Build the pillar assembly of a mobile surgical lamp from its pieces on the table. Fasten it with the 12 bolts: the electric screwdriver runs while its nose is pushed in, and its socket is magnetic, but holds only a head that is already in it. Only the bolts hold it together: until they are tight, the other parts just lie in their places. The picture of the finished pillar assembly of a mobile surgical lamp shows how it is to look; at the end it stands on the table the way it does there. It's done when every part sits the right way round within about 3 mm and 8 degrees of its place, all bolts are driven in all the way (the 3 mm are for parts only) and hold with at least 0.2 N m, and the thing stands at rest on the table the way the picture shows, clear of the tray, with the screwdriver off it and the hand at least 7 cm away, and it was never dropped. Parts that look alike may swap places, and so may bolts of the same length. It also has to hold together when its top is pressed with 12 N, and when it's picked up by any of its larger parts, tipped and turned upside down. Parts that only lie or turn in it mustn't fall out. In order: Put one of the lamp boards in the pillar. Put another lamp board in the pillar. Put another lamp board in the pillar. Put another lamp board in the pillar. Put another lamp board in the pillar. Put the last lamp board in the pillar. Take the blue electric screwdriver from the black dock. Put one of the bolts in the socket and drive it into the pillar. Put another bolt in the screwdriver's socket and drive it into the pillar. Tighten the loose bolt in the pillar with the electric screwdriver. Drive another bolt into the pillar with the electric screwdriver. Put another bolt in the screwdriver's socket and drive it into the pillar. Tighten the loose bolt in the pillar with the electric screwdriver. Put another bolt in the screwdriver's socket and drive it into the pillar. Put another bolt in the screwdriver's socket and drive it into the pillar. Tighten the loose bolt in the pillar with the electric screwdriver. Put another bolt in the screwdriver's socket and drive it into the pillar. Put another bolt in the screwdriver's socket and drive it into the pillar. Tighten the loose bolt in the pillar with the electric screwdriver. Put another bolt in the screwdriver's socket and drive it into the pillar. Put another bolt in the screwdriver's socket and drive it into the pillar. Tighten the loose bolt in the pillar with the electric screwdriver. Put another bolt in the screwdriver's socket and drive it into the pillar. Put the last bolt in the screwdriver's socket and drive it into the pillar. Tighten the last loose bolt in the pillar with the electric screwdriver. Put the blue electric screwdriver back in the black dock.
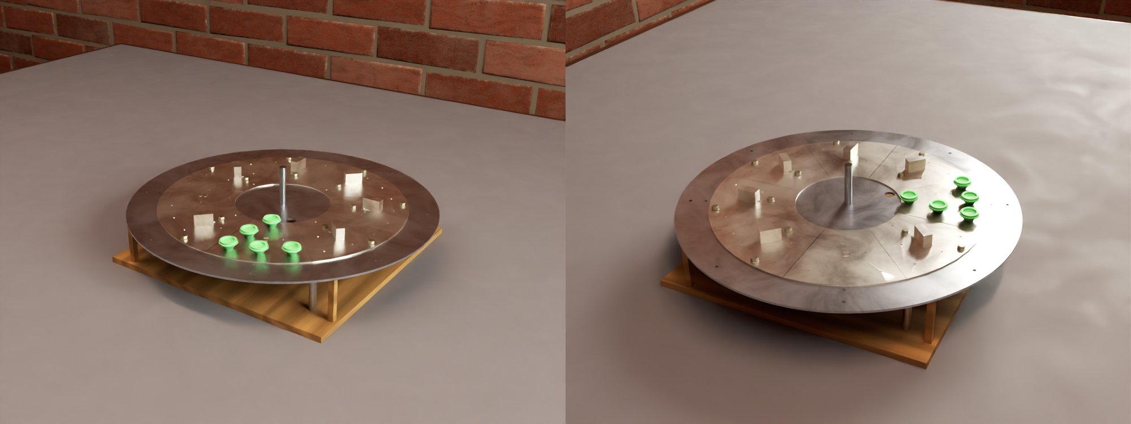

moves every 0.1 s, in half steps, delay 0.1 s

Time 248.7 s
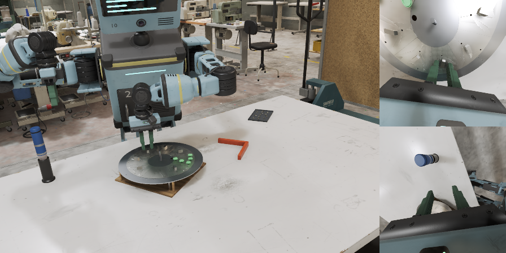C523 R373597537503599489466512593052e309578571 L452646539499600499403499475021e527589556

R477506489483440506506 L524434509
R477506489481440506500 L545442519
R475506489479440509506 L565452527
R475506489480442511500 L579458532
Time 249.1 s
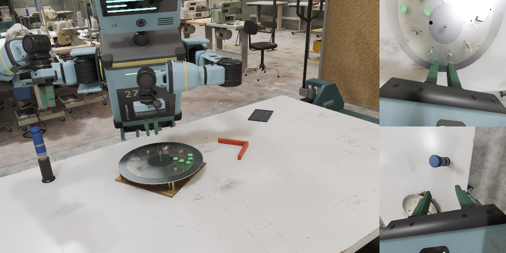C523 R367598535507597477428521566065e305580580 L459632541500600499403499475021e533582557

R477506489480442513507 L583462535
R479506488479442515500 L585462534e577476544
R477506489479444515506e489506552 L583462533
R475504489477444517500 L583460533
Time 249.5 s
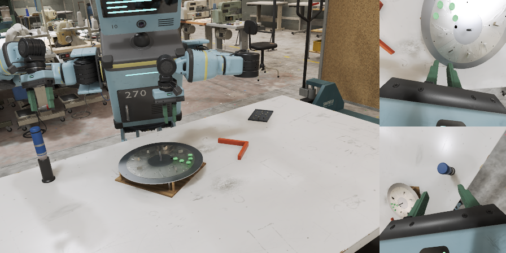C523 R363600532510593466405520526078e301581592 L477624549499600499403499475021e550578566

R475504489478444519505 L585458534
R479514488480448519500 L586464536
R481520488480452519500e496508548 L585464534
R487524488485466516500 L583464535
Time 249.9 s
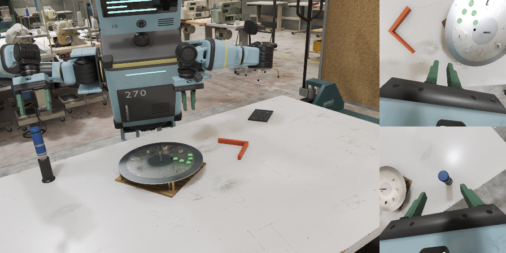C523 R357602530514588455402507484083e299581604 L496615556499600499403499475021e566574580

R494528489492482508500 L584464537502500498503
R500526492497492503500 L585464534
R501516496498498502504 L585464533500500500503
R502508498 L581464531
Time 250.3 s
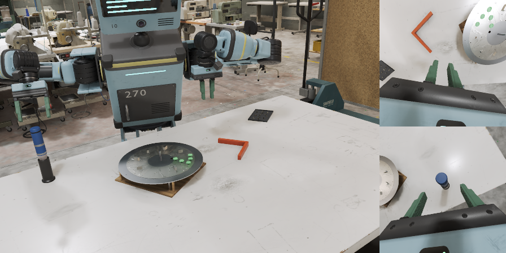C523 R356607528515586452404500471083e299582609 L514607564500600499403500474026e578573597

R502504500500500500497 L579464532
R500502500 L570468528e524498571
Re500500500 L562472523502500500504
L551478517
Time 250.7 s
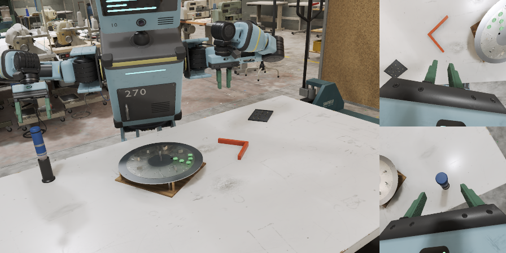C523 R356608527515586452404500471084e299581610 L530600570500600499403499475030e586574614

L538482514
L527484510
L518492506
L509496502
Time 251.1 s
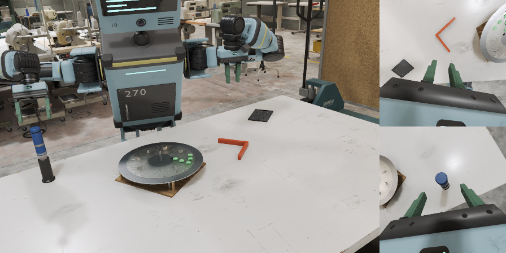C523 R356608527514586452404500471084e299582609 L538596573500600499403500474030e587575622

hold
hold
hold
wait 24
R500502498500500500497
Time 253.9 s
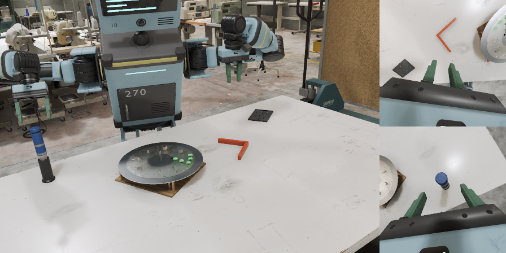C523 R356608527514586452404500471084e299582609 L539596573500600500403500474030e588575623

R501510494
R503520487500500500491
R505536478
R509548474500500500492
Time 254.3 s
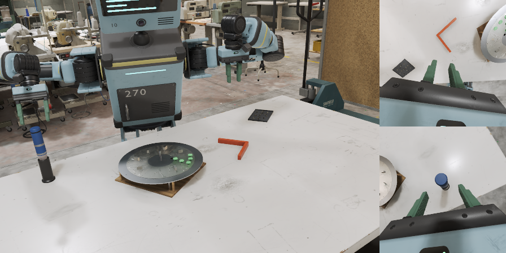C523 R357610526514586452404500471072e299581608 L539596573500600499403500474030e588575623

R510550471
R509548474500500500494
R505546478
R505540485500500500494
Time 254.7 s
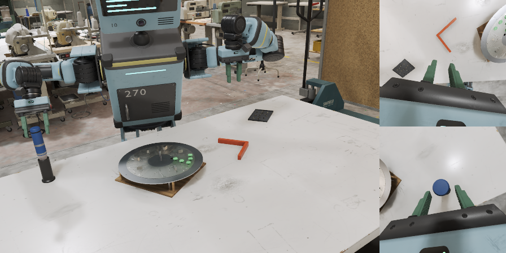C523 R359621520514587452404500471058e299581603 L539596573500600500403500474030e588575623

R504536491
R503532493
R503522493
R501514496
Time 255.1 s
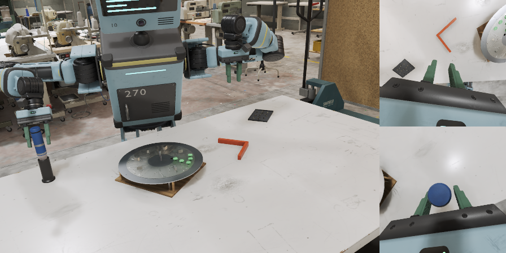C523 R359629517514587452404500471052e299581601 L539596573500600500403500474030e588575623

R500506498
R500502500500500500503
hold
R500500500500500500460
R500500500500500500460
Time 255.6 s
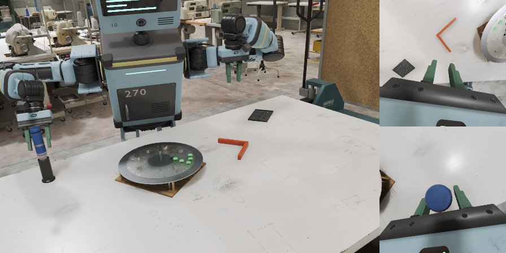C523 R360631517514587452404500471052e300581600 L539596573500600500403500474030e588575623

R500500500500500500460
hold
R500500500500500500462
hold
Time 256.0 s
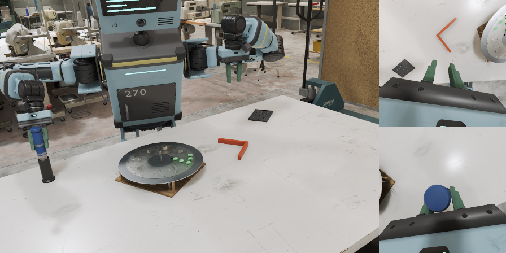C523 R360631517515587452404500471034e300581600 L539596573500600500403500474030e588575623

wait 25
R498496500
R498490498
R500476498
R500454500
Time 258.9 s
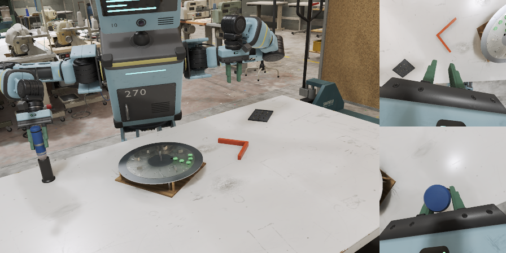C523 R359630517515587452404500471034e300581600 L539596573500600500403500474030e588575623

R502442502
R500436502
R500434500e502506489
R502430500 Le501494504
